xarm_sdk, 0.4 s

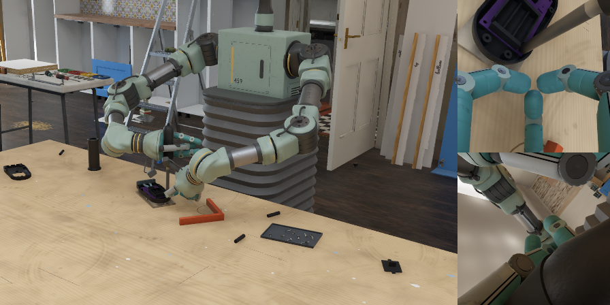R 440 35 178, -50 87 -3, -87 -50 -2, 26, tips 0 27 135, 13 13 155, -16 8 156. L 477 9 44, -36 -72 -59, -50 -39 78, 8, tips 0 12 133, 10 -6 133, -10 -6 133. Base. Camera 1780 1125 689, -78 -56 -29, -59 81 3
right.set_servo_cartesian([440.0, 35.0, 178.2, -136.5, 87.9, -16.8])
right.set_gripper_position(157)
right.move_thumb(0.0, 27.2, 134.5)
right.move_index(12.9, 13.1, 155.4)
right.move_middle(-15.9, 8.0, 155.7)
left.set_servo_cartesian([477.3, 9.2, 43.5, 127.4, -12.6, -35.8])
left.set_gripper_position(46)
left.move_thumb(0.0, 12.1, 132.7)
left.move_index(10.1, -6.0, 133.0)
left.move_middle(-10.2, -6.0, 132.6)
base.move(0.0, 0.0, 0.0)

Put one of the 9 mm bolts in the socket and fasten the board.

right.set_servo_cartesian([440.7, 34.0, 168.6, -125.3, 88.1, -5.5])
right.set_gripper_position(167)
right.move_thumb(2.0, 34.9, 127.8)
right.move_index(14.7, 7.8, 154.9)
right.move_middle(-13.9, 4.0, 154.8)
left.set_servo_cartesian([478.0, 9.0, 43.2, 127.4, -12.5, -35.8])
left.set_gripper_position(45)
left.move_index(10.5, -6.0, 133.1)
left.move_middle(-10.3, -6.2, 132.6)
base.move(0.0, 0.1, 0.0)
